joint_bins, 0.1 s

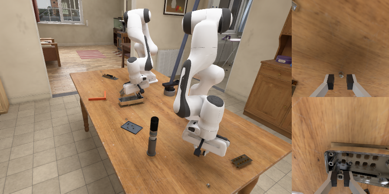R joints 20 21 31 141 -3 28 -36, 326 14 69, -20 2 -98, 98 -3 -20, 12. L joints -12 17 -30 152 35 15 -48, 322 667 55, 0 0 -100, 45 -89 0, 23. Camera 879 1028 630, -47 -76 -45, -87 50 6

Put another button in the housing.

130 131 126 127 126 128 130 0 128 128 128 128 128 128 128 75
